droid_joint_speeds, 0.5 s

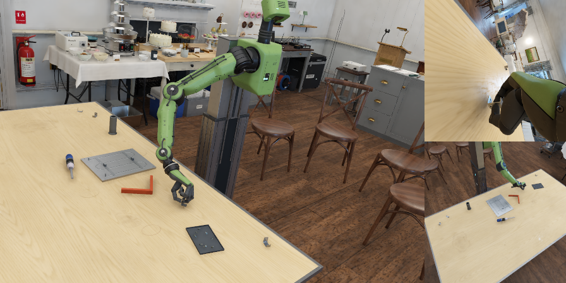R joints -36 55 64 29 8, 294 -575 779, 46 -40 -80, 78 61 14, 0, tips 17 38 106, 19 50 108, 6 44 64, -10 42 57. Torso joints 771. Base. Camera 1304 -1418 1657, -66 63 -40, 63 76 15

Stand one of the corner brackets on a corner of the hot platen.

[-0.08, 0.10, 0.05, 0.03, 0.10, 1.00, 0.000, 0.000, 0.000, 0.000, 0.000, 0.000, 0.000, 0.002, -0.001, 0.000, 0.000, 0.000, 0.000, 0.000, 0.000, 0.000]
